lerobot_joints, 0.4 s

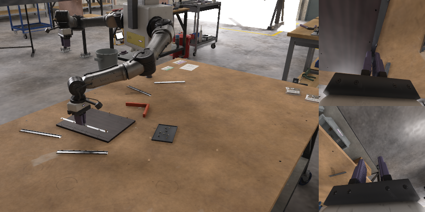R joints 70 59 -58 122 89 -107 60, 430 -289 249, 1 1 -100, 0 -100 -1, 32. L joints 73 41 -84 57 82 -79 132, 646 398 62, 0 1 -100, 90 44 0, 7. Torso joints 287. Base. Camera 1074 1548 705, -55 -72 -43, -80 60 2
{"right_j1.pos": 69.9, "right_j2.pos": 59.4, "right_j3.pos": -58.5, "right_j4.pos": 122.1, "right_j5.pos": 88.9, "right_j6.pos": -107.0, "right_j7.pos": 59.8, "right_grip.pos": 34, "left_j1.pos": 73.4, "left_j2.pos": 41.0, "left_j3.pos": -84.0, "left_j4.pos": 57.1, "left_j5.pos": 82.2, "left_j6.pos": -79.1, "left_j7.pos": 132.4, "left_grip.pos": 7, "t1.pos": 286.9, "forward.pos": 0.0, "left.pos": 0.0, "turn_left.pos": 0.0}

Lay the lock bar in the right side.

{"right_j1.pos": 69.9, "right_j2.pos": 59.4, "right_j3.pos": -58.5, "right_j4.pos": 122.1, "right_j5.pos": 88.9, "right_j6.pos": -107.0, "right_j7.pos": 59.8, "right_grip.pos": 34, "left_j1.pos": 71.1, "left_j2.pos": 39.5, "left_j3.pos": -83.7, "left_j4.pos": 54.3, "left_j5.pos": 81.6, "left_j6.pos": -76.8, "left_j7.pos": 130.7, "left_grip.pos": 0, "t1.pos": 286.9, "forward.pos": 0.0, "left.pos": 0.0, "turn_left.pos": 0.0}
